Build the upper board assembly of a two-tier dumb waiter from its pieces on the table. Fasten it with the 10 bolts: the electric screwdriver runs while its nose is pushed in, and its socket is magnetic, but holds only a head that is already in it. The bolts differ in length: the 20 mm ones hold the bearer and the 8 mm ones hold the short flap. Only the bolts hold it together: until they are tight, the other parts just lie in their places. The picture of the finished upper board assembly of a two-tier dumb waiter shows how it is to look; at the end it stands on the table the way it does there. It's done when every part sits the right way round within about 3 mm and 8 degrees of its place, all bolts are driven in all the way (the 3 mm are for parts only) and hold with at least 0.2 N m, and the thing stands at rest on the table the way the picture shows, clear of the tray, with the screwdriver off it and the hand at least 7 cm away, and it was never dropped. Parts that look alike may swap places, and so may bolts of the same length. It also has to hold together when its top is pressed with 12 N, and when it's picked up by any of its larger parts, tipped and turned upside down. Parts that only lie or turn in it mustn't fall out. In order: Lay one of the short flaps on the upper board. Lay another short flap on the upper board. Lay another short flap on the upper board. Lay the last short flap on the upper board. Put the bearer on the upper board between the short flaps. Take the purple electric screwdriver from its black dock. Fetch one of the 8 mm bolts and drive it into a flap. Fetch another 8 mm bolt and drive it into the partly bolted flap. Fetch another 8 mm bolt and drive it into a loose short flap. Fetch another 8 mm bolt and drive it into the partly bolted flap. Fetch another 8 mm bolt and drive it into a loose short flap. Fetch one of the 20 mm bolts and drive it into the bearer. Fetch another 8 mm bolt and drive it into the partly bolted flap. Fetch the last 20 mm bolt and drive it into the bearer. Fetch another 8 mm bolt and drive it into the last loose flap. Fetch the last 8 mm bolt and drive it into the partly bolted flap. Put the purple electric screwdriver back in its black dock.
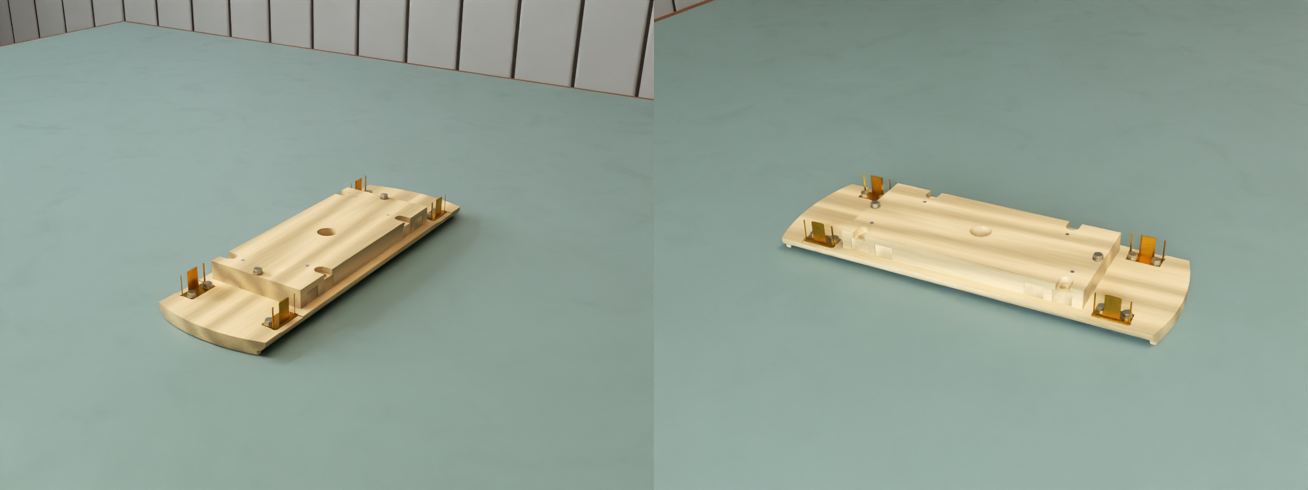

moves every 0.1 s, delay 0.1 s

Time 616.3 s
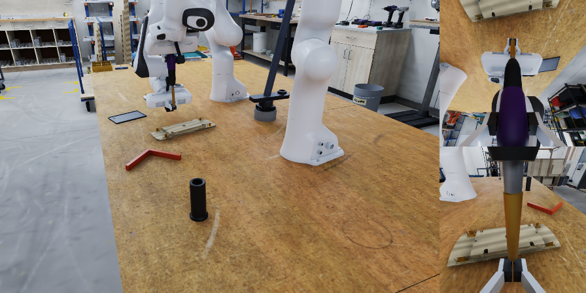C526 R446610568540525412409500459002e454483635 L446560569478588543411500455035e551465507

L500505500
L500504500
hold
hold
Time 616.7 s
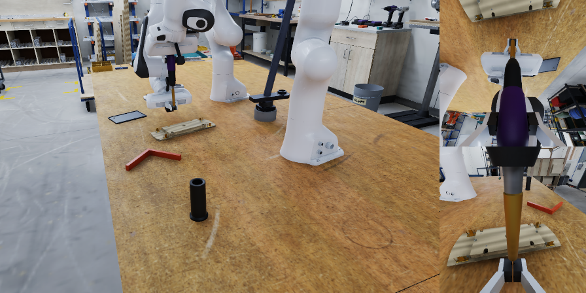C526 R446610568539526412409500459002e454483635 L445561569478588543411500455035e551465507

hold
hold
L501501500
L501499500
